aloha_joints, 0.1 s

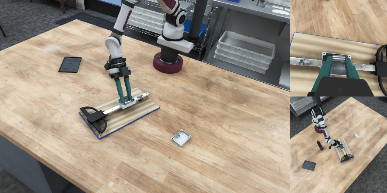R joints 18 42 110 56 44 -159, 437 0 819, 32 49 -81, 92 -37 14, 28. Camera 1030 378 1448, -68 -33 -66, -50 86 8
[0.318, 0.739, 1.927, 0.974, 0.768, -2.775, 0.35]

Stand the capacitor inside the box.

[0.319, 0.743, 1.929, 0.983, 0.765, -2.783, 0.26]
